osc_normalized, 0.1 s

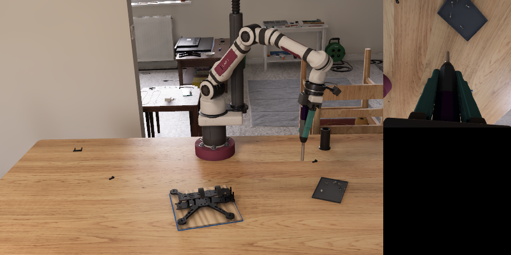R 300 321 219, 4 -19 -98, 98 21 0, 28. Camera 1703 94 830, -92 -10 -38, -9 99 -6

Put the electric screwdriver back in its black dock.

[-0.106, 0.094, -0.001, 0.001, -0.001, 0.077, 1.00]
